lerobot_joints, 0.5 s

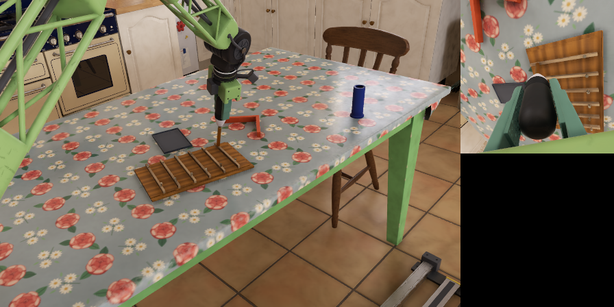R joints 11 51 78 24 40 22, 1058 -122 145, 26 22 -94, -71 -62 -34, 36. Torso joints 609. Base. Camera 28 -458 633, 83 26 -50, 25 -96 -7
{"j1.pos": 10.6, "j2.pos": 51.1, "j3.pos": 78.2, "j4.pos": 24.1, "j5.pos": 40.1, "j6.pos": 21.6, "grip.pos": 35, "t1.pos": 608.8, "forward.pos": 0.0, "left.pos": 0.0, "turn_left.pos": 0.0}

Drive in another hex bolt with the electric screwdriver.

{"j1.pos": 11.1, "j2.pos": 50.1, "j3.pos": 79.9, "j4.pos": 25.9, "j5.pos": 38.9, "j6.pos": 19.3, "grip.pos": 0, "t1.pos": 608.9, "forward.pos": -0.1, "left.pos": 0.0, "turn_left.pos": 0.0}
